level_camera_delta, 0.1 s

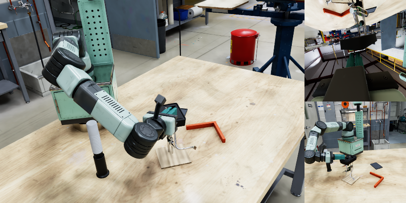R 22 496 805, 41 19 89, -91 1 41, 6. Camera 727, -4 49 87, 100 9 0

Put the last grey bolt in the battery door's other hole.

R500502500500500500497
